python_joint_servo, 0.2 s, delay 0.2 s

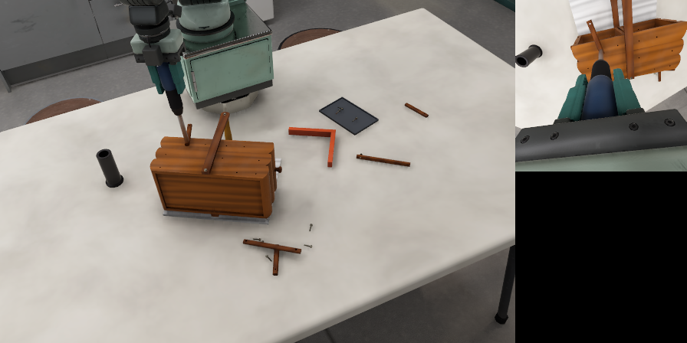R joints 20 12 -13 121 9 47 -5, 334 -213 316, 5 4 -100, 54 84 6, 34. Camera 1240 -337 920, -67 22 -70, 39 92 -8
arm.servo_j([0.340, 0.209, -0.221, 2.109, 0.149, 0.813, -0.085])
arm.gripper.move(0.034)

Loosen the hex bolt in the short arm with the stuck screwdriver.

arm.servo_j([0.368, 0.240, -0.214, 2.101, 0.197, 0.831, -0.138])
arm.gripper.move(0.000)
